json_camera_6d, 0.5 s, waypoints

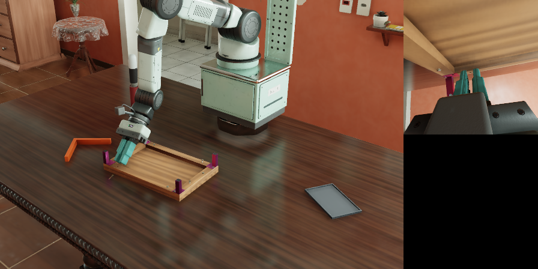R -256 79 1548, -37 90 -23, 84 21 -51, 11. Camera 815, 0 -89 -46
{"arm": {"position": [-0.256, 0.079, 1.548], "rotation": [0.406, 0.382, 0.830, 0.836, 0.212, -0.507], "gripper": 0.011}}

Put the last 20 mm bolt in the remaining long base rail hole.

{"arm": {"position": [-0.244, 0.066, 1.520], "rotation": [0.434, 0.366, 0.823, 0.861, 0.101, -0.499], "gripper": 0.014}}
